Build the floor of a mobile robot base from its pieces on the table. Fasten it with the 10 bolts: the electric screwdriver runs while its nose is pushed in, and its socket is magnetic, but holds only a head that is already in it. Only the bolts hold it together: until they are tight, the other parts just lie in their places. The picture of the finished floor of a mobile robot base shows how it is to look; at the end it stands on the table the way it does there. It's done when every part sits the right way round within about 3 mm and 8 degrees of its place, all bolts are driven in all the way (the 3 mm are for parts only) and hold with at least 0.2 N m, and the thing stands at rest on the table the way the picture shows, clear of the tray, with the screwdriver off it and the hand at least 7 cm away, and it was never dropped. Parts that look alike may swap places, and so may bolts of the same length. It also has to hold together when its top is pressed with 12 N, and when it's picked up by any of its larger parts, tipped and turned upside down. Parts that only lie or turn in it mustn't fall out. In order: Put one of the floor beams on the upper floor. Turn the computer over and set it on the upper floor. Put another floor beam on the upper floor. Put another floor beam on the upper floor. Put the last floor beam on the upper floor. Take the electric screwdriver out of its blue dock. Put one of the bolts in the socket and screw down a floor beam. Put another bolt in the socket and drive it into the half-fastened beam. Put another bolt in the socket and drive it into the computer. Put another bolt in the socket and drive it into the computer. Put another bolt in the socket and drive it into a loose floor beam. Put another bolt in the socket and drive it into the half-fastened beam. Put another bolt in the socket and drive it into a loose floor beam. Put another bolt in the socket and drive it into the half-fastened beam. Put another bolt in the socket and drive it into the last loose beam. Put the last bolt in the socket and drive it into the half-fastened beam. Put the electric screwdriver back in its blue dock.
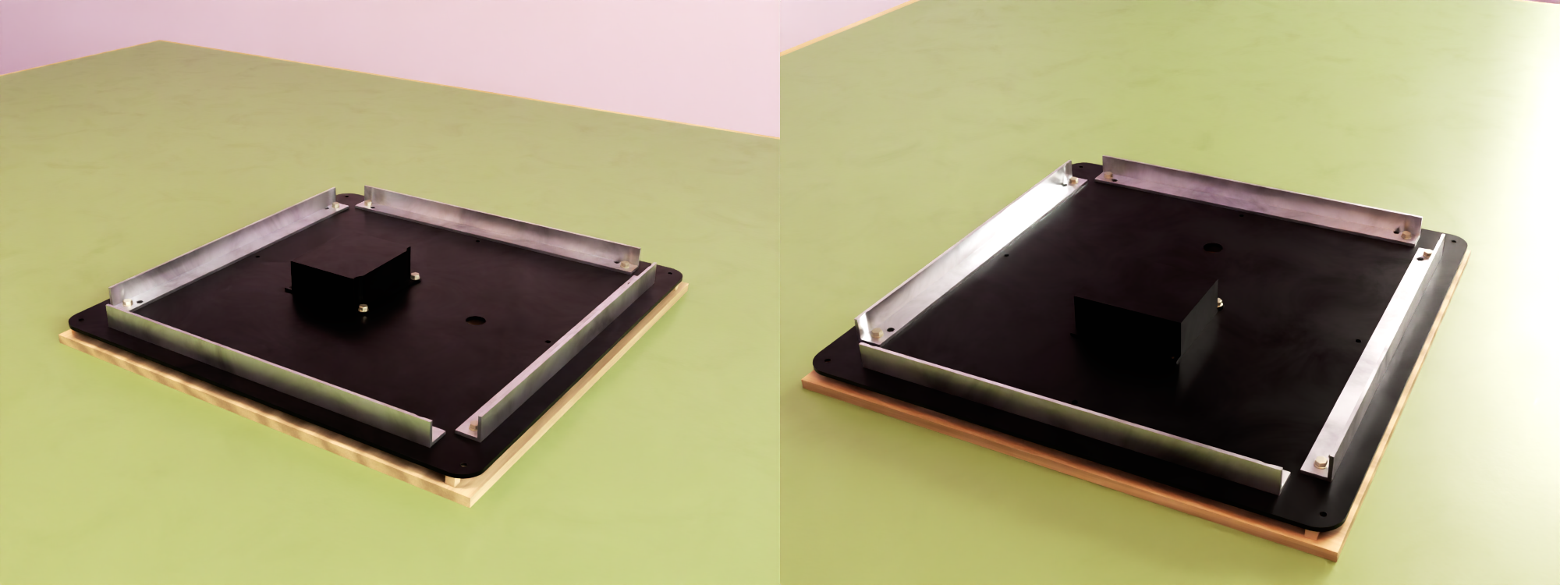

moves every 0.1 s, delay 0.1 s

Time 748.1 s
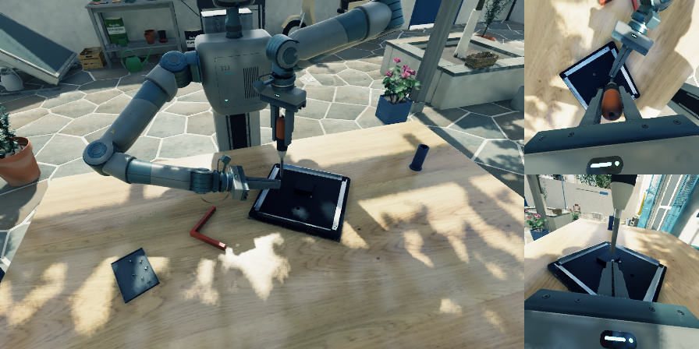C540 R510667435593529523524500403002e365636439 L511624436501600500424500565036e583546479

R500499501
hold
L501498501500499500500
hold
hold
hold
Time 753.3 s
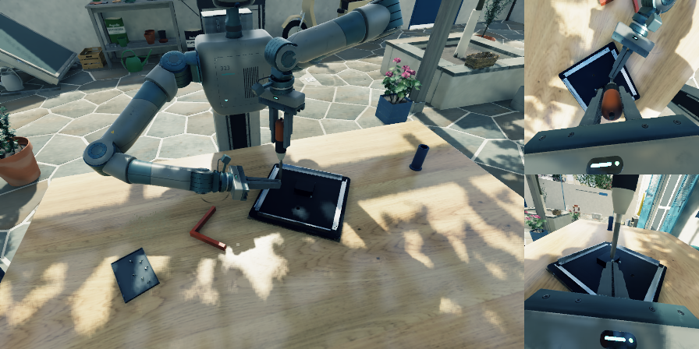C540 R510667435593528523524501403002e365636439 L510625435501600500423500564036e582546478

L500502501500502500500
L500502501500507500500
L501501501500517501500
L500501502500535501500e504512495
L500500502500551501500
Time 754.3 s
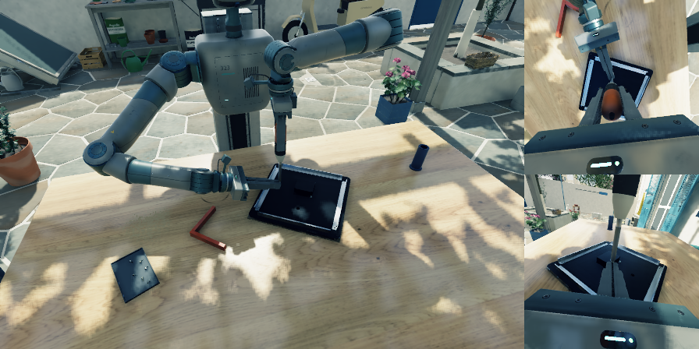C540 R510668435593529523524501403002e365636439 L509627435500600500519500598036e585556474

L501499501500512500500
L500499501500482500500e498495501
L500498500500459500500
L500499500500443500500
L500498500500436500500e494482505
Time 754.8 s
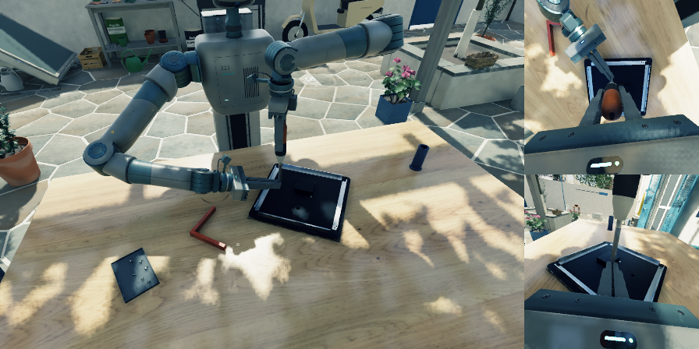C540 R510667435593528523524501403001e365636439 L510627435500600500507500600036e585555475

L501499500500433500500
R500498501 L501498500500441500500
L500498501500466500500
L500498501500491500500
hold
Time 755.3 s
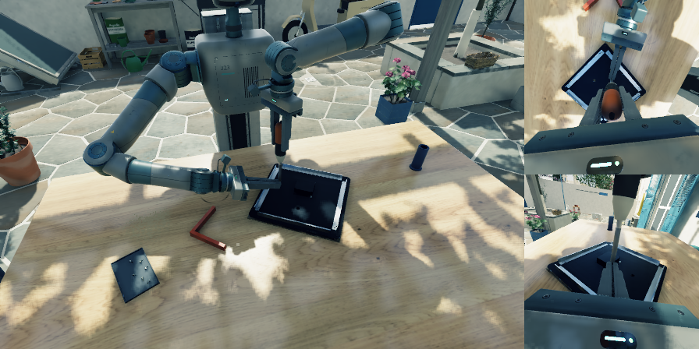C540 R510667435593528523524501403001e365636439 L510627435500600500437500577036e583549476

L501498502500504500500
hold
hold
hold
L500498501
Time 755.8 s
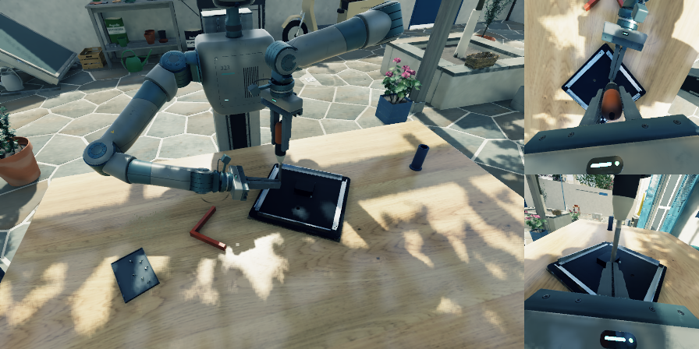C540 R510667435593528523524501403002e365636439 L510627435500600500439500580036e584550477

hold
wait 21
L501497502
hold
hold
L500497502
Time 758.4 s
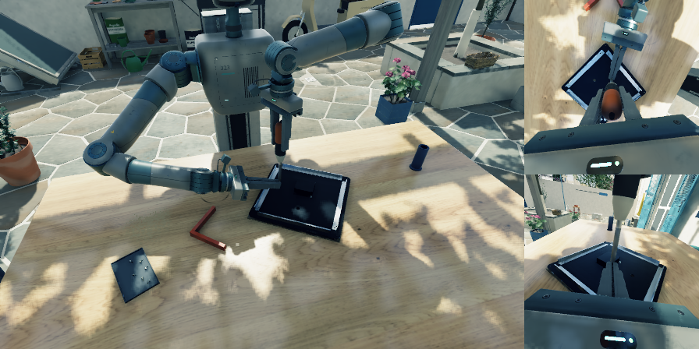C540 R510667435593528523524501403002e365636439 L510627435500600500439500580036e584550477

hold
hold
hold
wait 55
R501500501499500501515
R501500501499500501508
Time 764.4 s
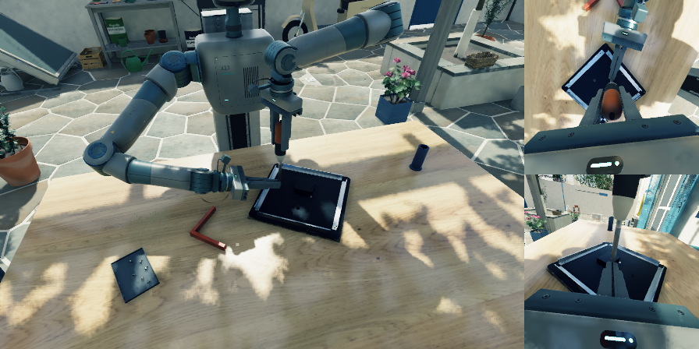C540 R510667435593528523524500403003e365636439 L510627435500600500439500580036e584550476

hold
R500499501500500500500
hold
R497500501
R493500499
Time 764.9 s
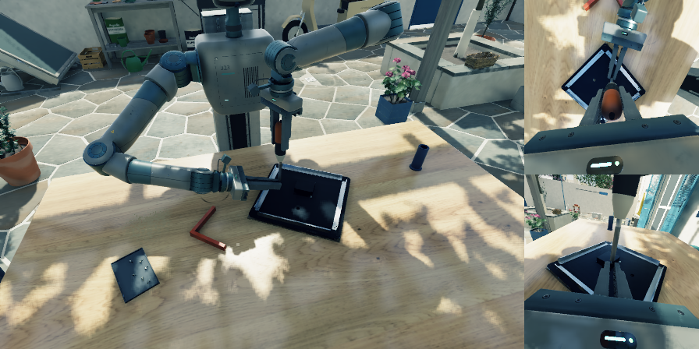C540 R510667435593529523524500403009e365636439 L510626435500600500439500580036e583550476

R484501497500501501500
R474502493499501502504 L501498501
R463503487499503504500 L504499502
R454504481498505507500 L509501503e506501504
R445504475498507510500e463468513 L517506504
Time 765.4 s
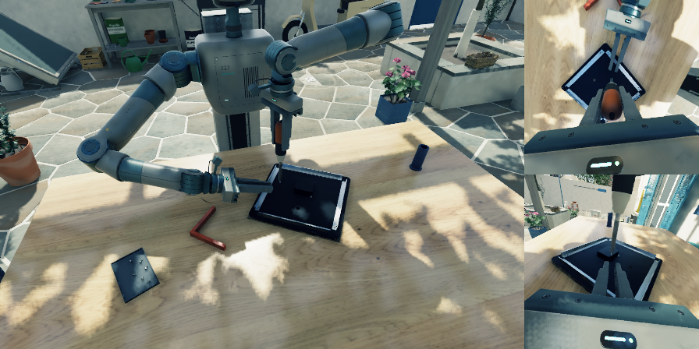C540 R499669431593532520521500402013e356633443 L510627435500600500439500580036e584550477

R440503471498509513500 L523510504
R437502468498510515500 L526516505
R436500467499510516500 L525520505
R435500466499510516500 L519522504
R435500465499510516500 L513522503
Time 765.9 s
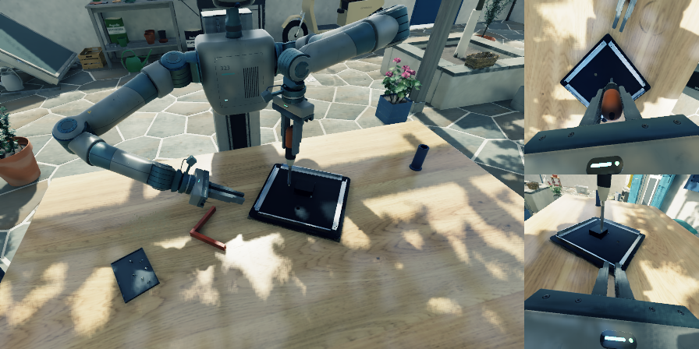C540 R473670417586551507507500400013e341617450 L520634437500600500439500580036e592554480

R435501465499511516500 L507520502
R435501466500511516500 L504517502
R435500466501511516500e483476515 L502512503
R435499465501511516500 L502507502
R434498465502510516500 L501503502
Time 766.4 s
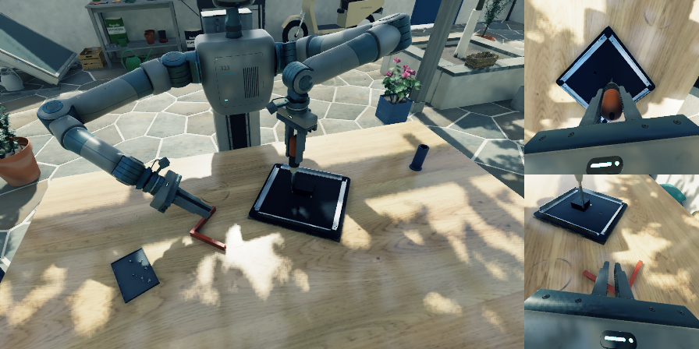C540 R446670402573568494492500400013e332606457 L521641437500600500440500580036e594558480

R432499466502511516500
R432499466502511516500
R432499466503511516500e496486503
R432498466503511516500 Le498498499
R432498467504511516500e502488497
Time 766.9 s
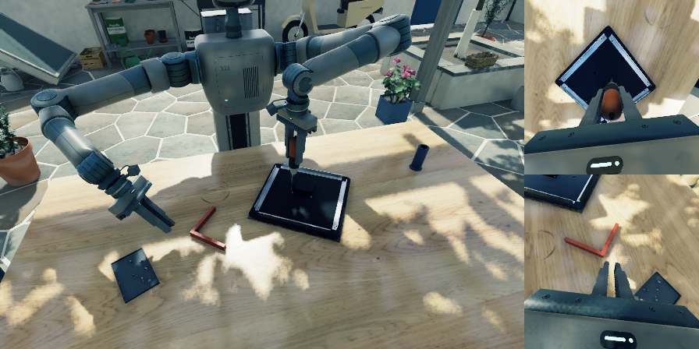C540 R419671387555582487477500403013e328600461 L521642437500600501439500580036e594559480

R434498468504510516500
R438501471504510515500
R447506475504508513500
R457511479503507510500
R471516487502505507500
